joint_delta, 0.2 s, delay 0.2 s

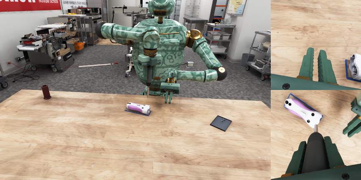R joints 118 21 -99 93 139 -105 73, 508 -64 990, 0 0 -100, -50 87 0, 32. L joints 66 31 -94 124 19 -102 -64, 503 52 843, 89 -17 -43, -22 -97 -6, 10. Torso joints 248. Base. Camera 1326 -76 1326, -89 -6 -45, -8 100 1

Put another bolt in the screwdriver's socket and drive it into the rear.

R499500500499501500499490 L426497708472840196555500 B500500500
